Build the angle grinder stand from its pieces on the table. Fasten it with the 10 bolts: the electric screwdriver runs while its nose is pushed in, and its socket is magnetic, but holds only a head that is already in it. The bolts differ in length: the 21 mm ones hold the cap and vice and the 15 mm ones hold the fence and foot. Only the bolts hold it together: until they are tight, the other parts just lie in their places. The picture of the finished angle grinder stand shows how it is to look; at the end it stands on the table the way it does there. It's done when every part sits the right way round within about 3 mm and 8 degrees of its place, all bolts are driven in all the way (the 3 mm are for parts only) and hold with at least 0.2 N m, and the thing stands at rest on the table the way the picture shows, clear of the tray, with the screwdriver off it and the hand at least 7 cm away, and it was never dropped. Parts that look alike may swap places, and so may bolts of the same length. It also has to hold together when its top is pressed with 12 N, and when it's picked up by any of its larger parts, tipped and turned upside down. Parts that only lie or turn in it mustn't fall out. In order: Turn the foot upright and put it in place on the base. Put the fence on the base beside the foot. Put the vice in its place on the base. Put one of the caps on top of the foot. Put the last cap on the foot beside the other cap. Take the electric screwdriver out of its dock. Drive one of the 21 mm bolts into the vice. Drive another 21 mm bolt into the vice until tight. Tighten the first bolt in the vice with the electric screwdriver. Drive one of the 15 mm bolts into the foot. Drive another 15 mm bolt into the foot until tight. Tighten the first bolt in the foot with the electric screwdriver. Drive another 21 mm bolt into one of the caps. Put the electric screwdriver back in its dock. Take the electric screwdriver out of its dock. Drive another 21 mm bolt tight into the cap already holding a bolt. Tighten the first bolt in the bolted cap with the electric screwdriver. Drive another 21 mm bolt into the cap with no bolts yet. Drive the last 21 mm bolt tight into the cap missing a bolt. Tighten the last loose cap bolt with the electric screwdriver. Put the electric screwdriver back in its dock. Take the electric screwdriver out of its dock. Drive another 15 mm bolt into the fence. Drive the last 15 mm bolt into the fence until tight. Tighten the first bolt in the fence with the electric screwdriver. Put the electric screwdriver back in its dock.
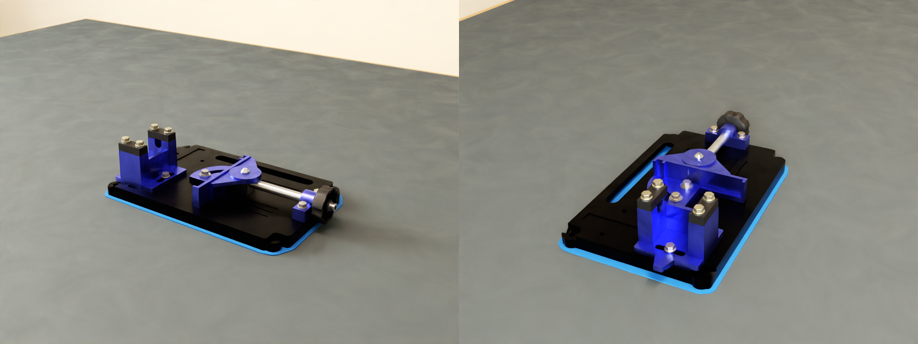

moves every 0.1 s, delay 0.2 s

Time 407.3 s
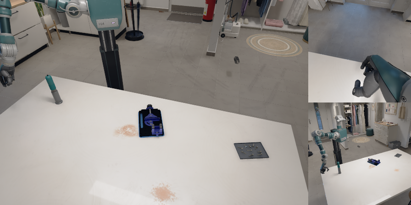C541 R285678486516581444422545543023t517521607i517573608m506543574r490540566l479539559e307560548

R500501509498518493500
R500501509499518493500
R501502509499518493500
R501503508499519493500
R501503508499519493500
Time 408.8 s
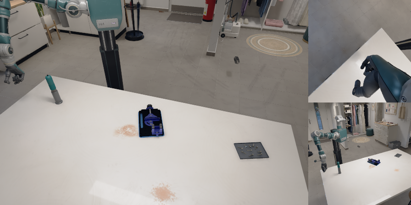C541 R284682498484578440512562578023t517521607i517573608m506543574r490540566l479539559e304562552

R507504507502518493500
R508503507502518493500
R508502507502518493500
R509503507502518493500
R509503506503518493500
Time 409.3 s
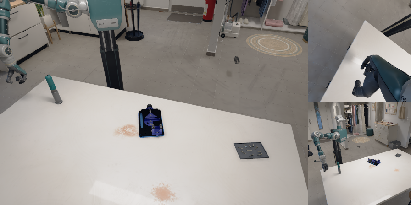C541 R287684502475583449544556570023t517521607i517573608m506543574r490540566l479539559e303564553

R510503506503518492500
R510502506503518492500
R511502506503518493500
R511501505504518493500
R511501504504518492500
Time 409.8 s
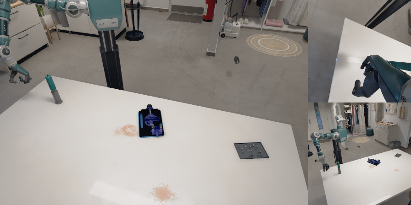C541 R291686505472588462571545554023t517521607i517573608m506543574r490540566l479539559e303567553

R511501504504518492500
R512501504504518492500
R513500504505517492500
R513500503505517492500
R512500502505517492500
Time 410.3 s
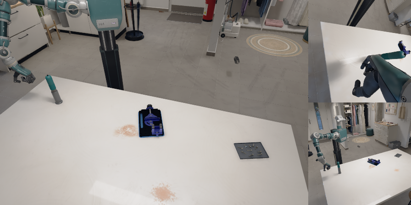C541 R297687507475594478590531531023t517521607i517573608m506543574r490540566l479539559e302569554

R512499501505517491500
R513499501505517491500
R514499500506517491500
R514499500506517491500
R514498499506516491500
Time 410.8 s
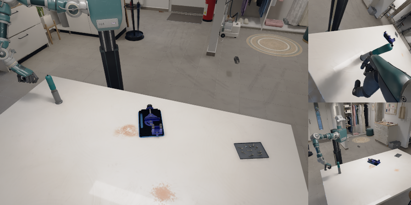C541 R304687508485599493599515505023t517521607i517573608m506543574r490540566l479539559e301571554

R513498498506516491500
R513497497506516490500
R513496496506516490500
R513495496506516490500
R512495496507516490500
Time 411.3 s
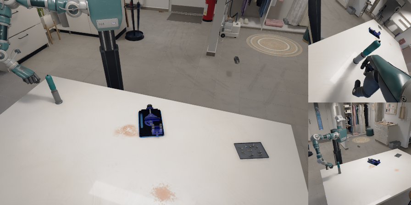C541 R311687508502600506597500477023t517521607i517573608m506543574r490540566l479539559e300575554

R512495496507515490500
R512495495507515489500
R511494494507515489500
R511494494507515489500
R511494493507514489500
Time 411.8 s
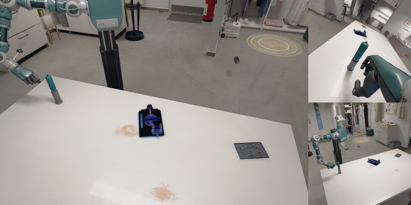C541 R317684505523596515586487451023t517521607i517573608m506543574r490540566l479539559e300577553

R511494493507514488500
R509493491507514488500
R508493491507514488500
R509493490507514488500
R508493491507514487500
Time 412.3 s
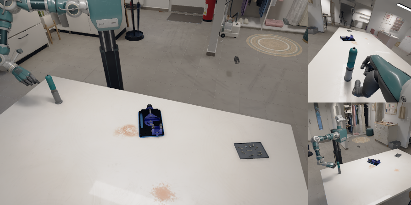C541 R323681501546587519567480429023t517521607i517573608m506543574r490540566l479539559e299581553

R506492490507513487500
R505492490507513487500
R506492489507513487500
R505492489507513486500
R504492489507512486500
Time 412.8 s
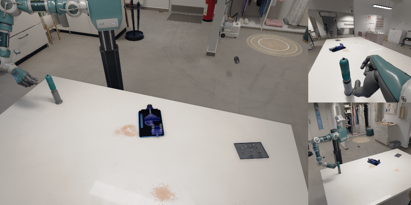C541 R327677495568572516544477413023t517521607i517573608m506543574r490540566l479539559e299585553

R503492489507512486500
R502492489506511485500
R501493490505510486500
R501495495503507491500
R501497499
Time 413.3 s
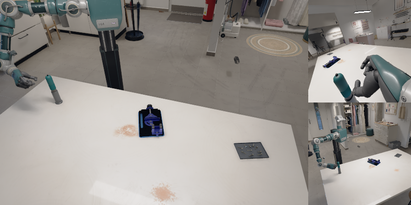C541 R329672488586551507519480404023t517521607i517573608m506543574r490540566l479539559e299590552

hold
hold
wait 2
R500498497502503496500
R499497492504507490500
R497495489506509486500
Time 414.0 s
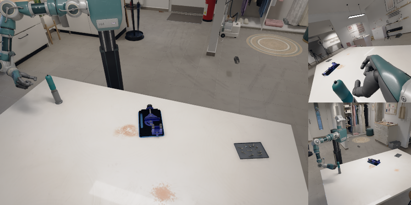C541 R329671487589546504514482403023t517521607i517573608m506543574r490540566l479539559e299590552

R496495489506510484500
R496495489505511484500
R497496490505510483500
R495497490505510483500
R495498491505510483500
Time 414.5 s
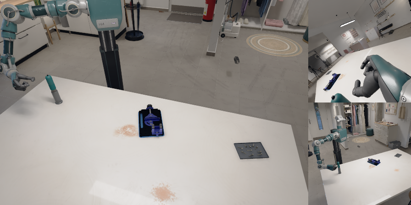C541 R327668481597522492494490401023t517521607i517573608m506543574r490540566l479539559e299597552

R499500497503508487500
R506501503502505491500
R510502508
R512501509
R509500508500500500500
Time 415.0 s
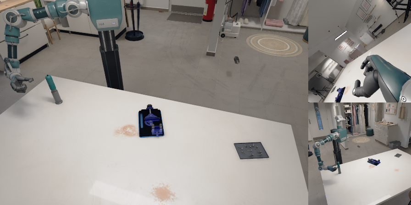C541 R326667478598501480480499402023t517521607i517573608m506543574r490540566l479539559e299601552

hold
hold
hold
hold
hold
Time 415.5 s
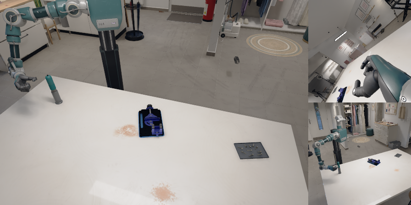C541 R329667480598500480480500402023t517521607i517573608m506543574r490540566l479539559e299600552

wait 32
Ri500500499
Rt510505502i501501499m500501503
Rt530519503i502503499m499503511r499501507l500500502
Rt545538495i503506498m499517523r498509520l498502510
Rt541553480i504506498m499531528r497522532l493514524
Rt518557469m500530523r498534530l490525527
Rt503537477i503502499r499528518l491525519
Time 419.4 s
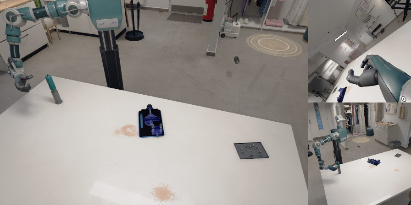C541 R329667480598500480480500402000t564556604i520579606m505559598r488549587l478543572e299600552

Rt494519489m500513505l494514507
Rt494507496r500507502l498507502
Rt496503500l499503501
Rt498502499
hold
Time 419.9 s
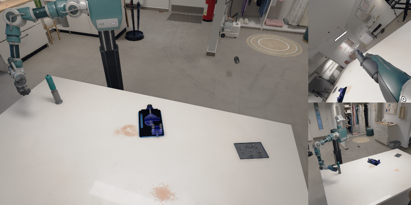C541 R329667480598500480480500402000t565595580i523581605m505583611r487578606l468568591e299600552

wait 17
R505500503
R511501508
R518502514
R524503518
R527503521
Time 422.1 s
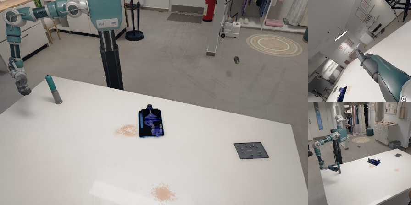C541 R332668482598500480480500402000t564596580i523581605m505584611r487579606l468569591e299599552

R528504524
R526504523
R523504519
R516503512
R508501506
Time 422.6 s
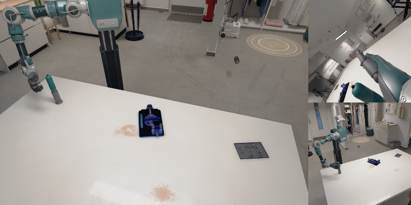C541 R344670492598500479479500402000t564596580i523581605m505584611r487579606l468569591e299597553

hold
hold
hold
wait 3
R501500501
hold
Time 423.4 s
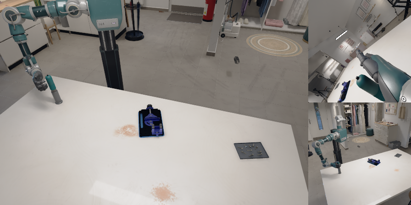C541 R347670494598500480480500402000t564596580i523581605m505584611r487579606l468569591e299597553

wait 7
R502499502
R506499505
R510500509
R513500511
R513500511
R511499510
R509499508
